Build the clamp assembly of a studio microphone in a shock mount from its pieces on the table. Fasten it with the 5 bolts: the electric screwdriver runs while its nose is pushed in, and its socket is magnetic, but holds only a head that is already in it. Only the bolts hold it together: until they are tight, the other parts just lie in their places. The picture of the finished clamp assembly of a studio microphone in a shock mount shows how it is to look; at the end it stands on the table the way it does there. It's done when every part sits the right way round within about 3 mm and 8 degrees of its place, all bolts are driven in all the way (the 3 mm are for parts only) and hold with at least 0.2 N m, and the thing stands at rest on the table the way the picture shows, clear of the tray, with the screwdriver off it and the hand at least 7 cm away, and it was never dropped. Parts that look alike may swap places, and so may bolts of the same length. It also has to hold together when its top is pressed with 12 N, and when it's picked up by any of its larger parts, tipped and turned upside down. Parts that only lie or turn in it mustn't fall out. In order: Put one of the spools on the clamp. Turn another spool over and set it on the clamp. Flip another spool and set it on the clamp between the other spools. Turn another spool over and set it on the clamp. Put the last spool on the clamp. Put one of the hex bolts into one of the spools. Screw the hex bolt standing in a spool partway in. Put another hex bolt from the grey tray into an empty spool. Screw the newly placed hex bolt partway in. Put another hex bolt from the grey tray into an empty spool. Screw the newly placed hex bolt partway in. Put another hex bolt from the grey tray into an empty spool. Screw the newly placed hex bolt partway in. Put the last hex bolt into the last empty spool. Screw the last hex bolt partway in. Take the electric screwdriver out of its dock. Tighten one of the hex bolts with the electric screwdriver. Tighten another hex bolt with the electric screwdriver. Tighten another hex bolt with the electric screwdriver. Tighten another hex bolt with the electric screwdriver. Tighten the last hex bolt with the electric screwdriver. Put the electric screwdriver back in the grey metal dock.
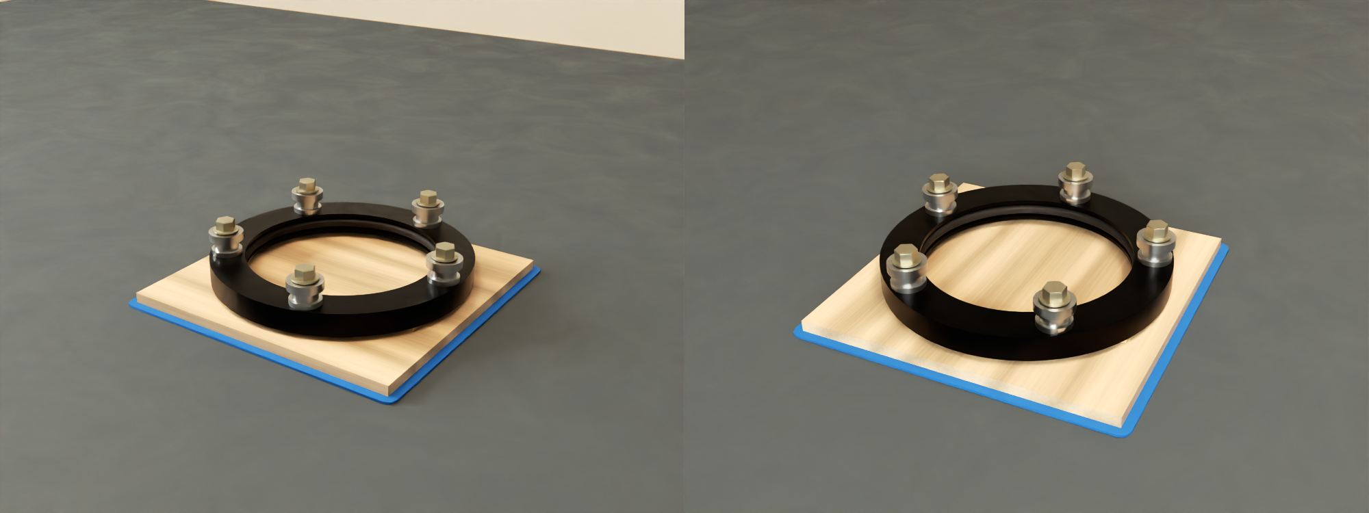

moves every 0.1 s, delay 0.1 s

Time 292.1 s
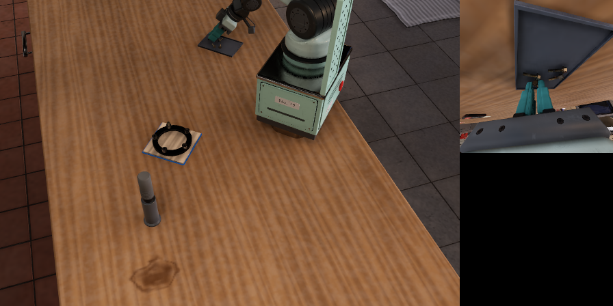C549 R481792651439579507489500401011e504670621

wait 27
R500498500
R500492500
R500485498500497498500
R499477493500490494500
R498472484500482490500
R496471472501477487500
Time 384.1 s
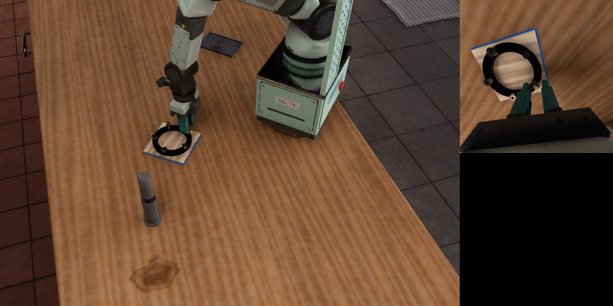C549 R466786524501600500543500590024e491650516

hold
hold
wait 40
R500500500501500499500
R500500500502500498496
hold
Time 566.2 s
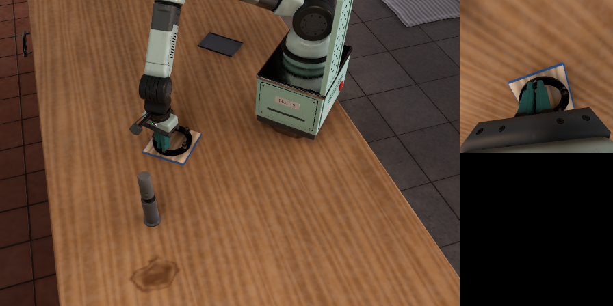C549 R450786504500600500414500551007e471670557

R500502500500507500500
R500502500500517500500
R500502500500528500500
R500502500500537500500
R500502500500544500500
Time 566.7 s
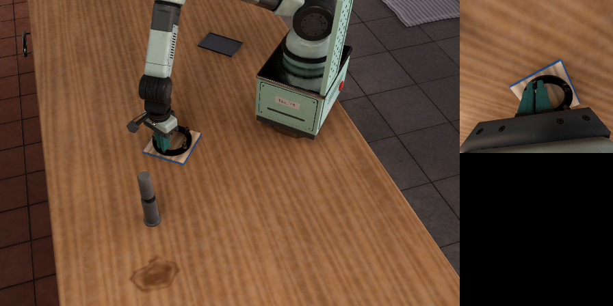C549 R450786504500600500432500573007e472668555

R500502500500548500500
R500502500500550500500
R500502500500549500500
R501503500500549500500
R501502500500549500500
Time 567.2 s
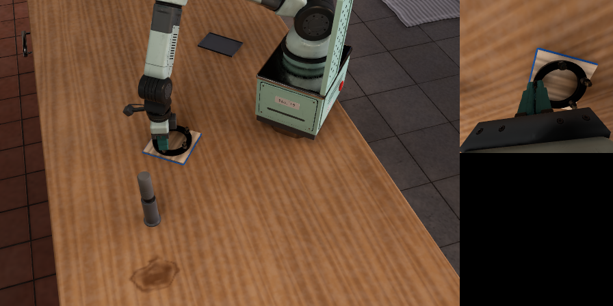C549 R449786504500600500510500600007e474663547

R501502500500551500500
R501502500500550500500
R501502500500550500500
R501503500500549500500
R501503500500549499500
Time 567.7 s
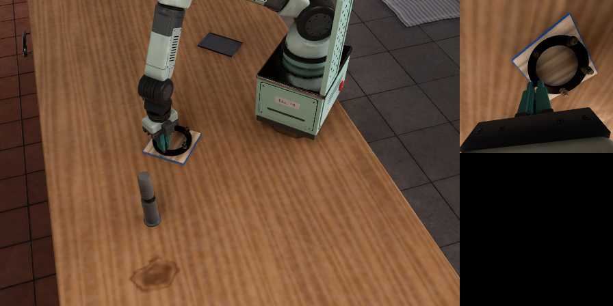C549 R449786504500600500583500556007e477659538

R501502500500550499500
R500502500500550500500
R500502499500550500500
R500502499500550500500
R500502499500549500500
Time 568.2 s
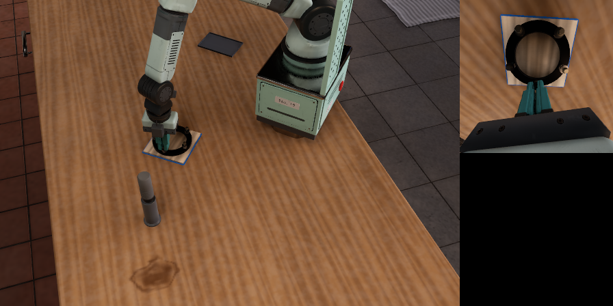C549 R450786504500600500595500470007e481657530

R500502499500549500500
R500502499500549500500
R500502500500550500500
R500501500500550500500
R500501500500550500500
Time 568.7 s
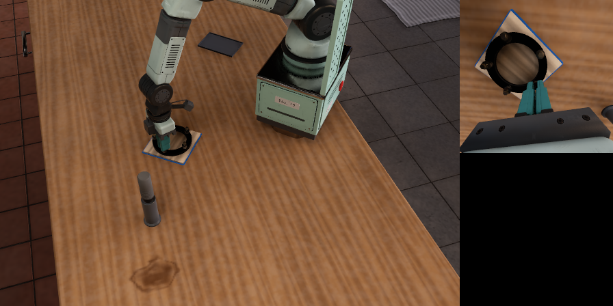C549 R450786504500600500538500407007e484656521

R500502499500550500500
R500502500500550500500
R500502500500549500500
R500501500499549500500
R500501500500550500500
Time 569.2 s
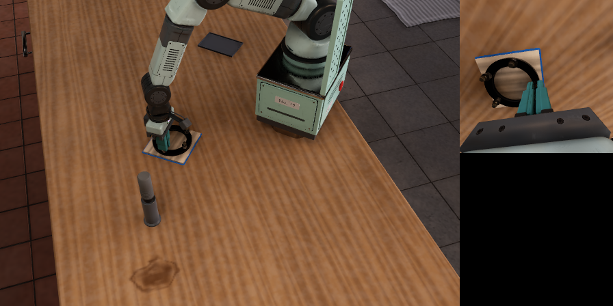C549 R450786504500600500453500412007e488656514

R500502500500550500500
R500502500500549500500
R500501500500549500500
R500501500500549500500
R500501500500550500500
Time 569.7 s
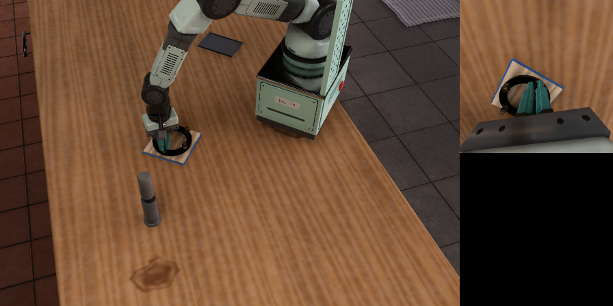C549 R450786504500600500401500490007e492658506

R500501500500550500500
R500501500500549500500
R500501500500548500500
R500500500500549500500
R500500500500548500500
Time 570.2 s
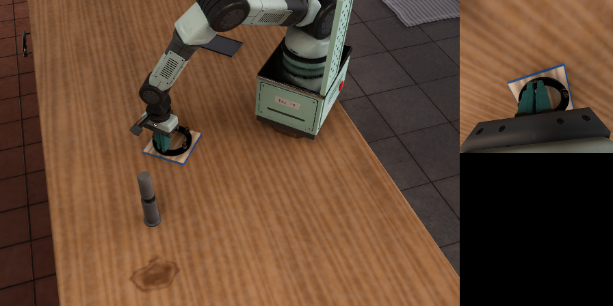C549 R450787504500600500423500564007e496661497

R501501500500546500500
R501501500500540500500
R501500500500532500500
R500500500500521500500
hold
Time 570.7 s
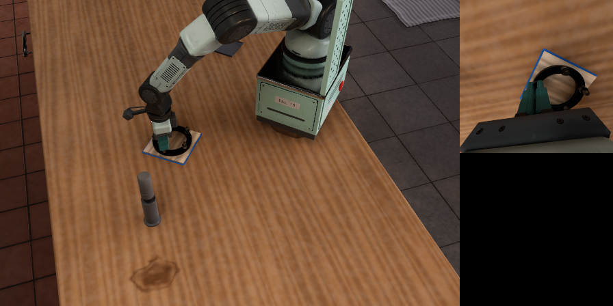C549 R449787504500600499483500599007e500664492

hold
R500500500500500500500
hold
hold
hold
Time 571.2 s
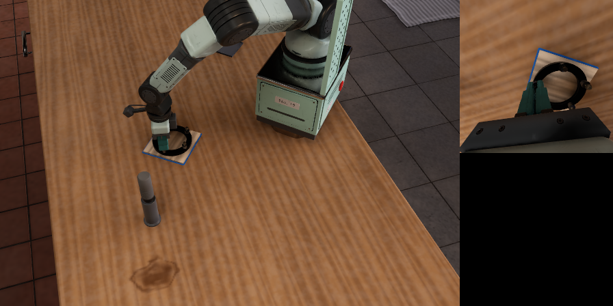C549 R449787504500600500488500599007e500664492

hold
hold
hold
R500499500
hold
hold
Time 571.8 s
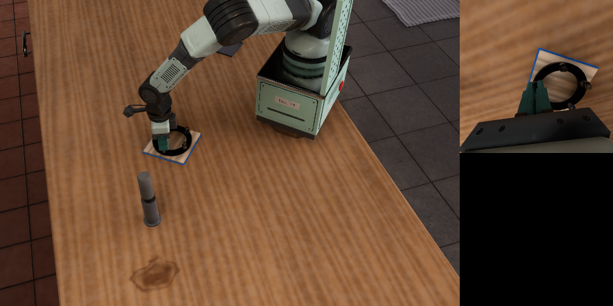C549 R449787504500600500488500599007e500664492

hold
hold
hold
Re497495505
hold
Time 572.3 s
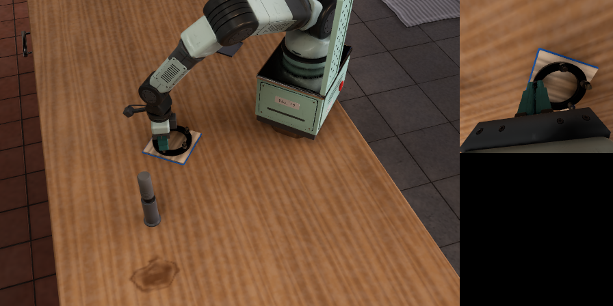C549 R449787504500600500488500599007e499664493

hold
hold
hold
hold
hold
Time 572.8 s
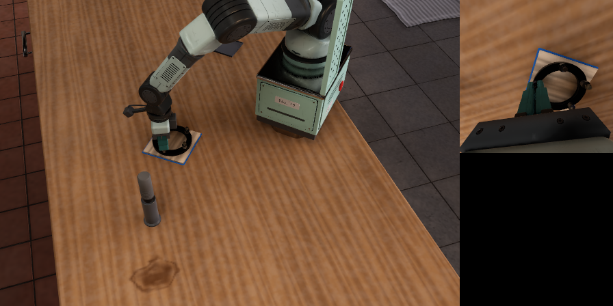C549 R449787504500600500488500599007e499663493

hold
hold
hold
hold
hold
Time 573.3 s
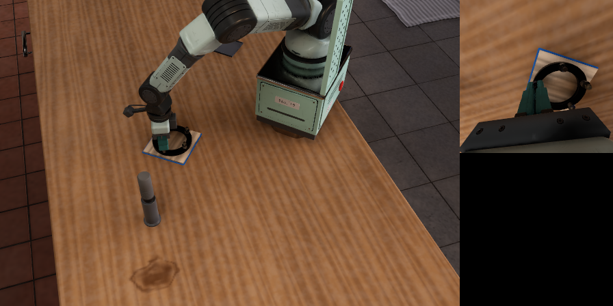C549 R449786504500600500488500599007e499663493

hold
hold
hold
hold
hold
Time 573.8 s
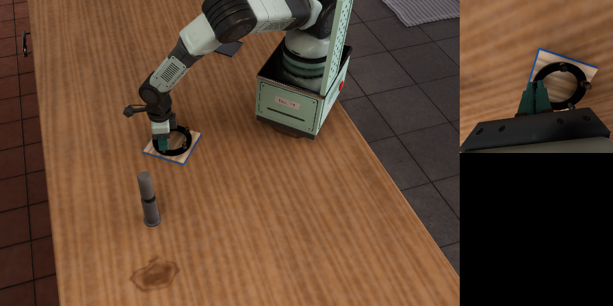C549 R449786504500600500488500599007e499663493

hold
hold
hold
hold
hold
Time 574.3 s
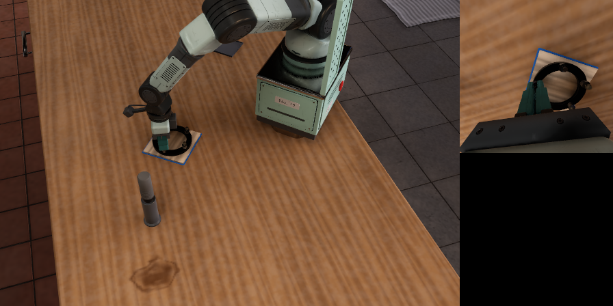C549 R449786504500600500488500599007e499663493

hold
hold
hold
hold
hold
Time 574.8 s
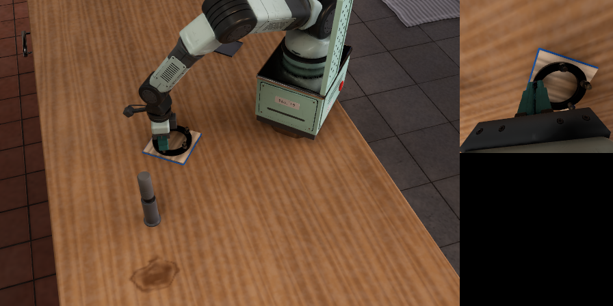C549 R449786504500600500488500599007e499663493

hold
hold
hold
hold
hold
